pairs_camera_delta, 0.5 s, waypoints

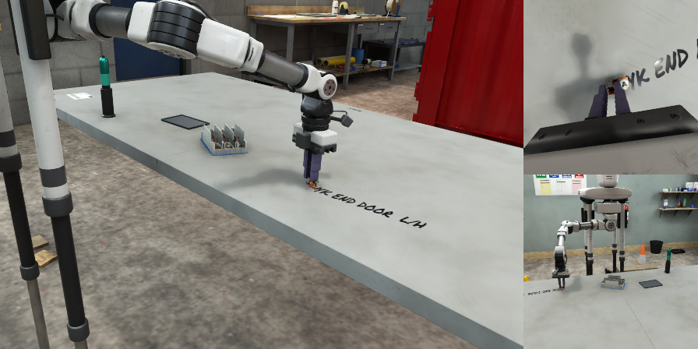R 122 0 1129, -4 92 38, 56 33 -76, 14. Base. Camera 1210, 4 -92 -38

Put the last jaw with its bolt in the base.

position x=+0 y=+3 z=+1 grip=-14 | base forward=+0 left=+0 turn_left=+0.0
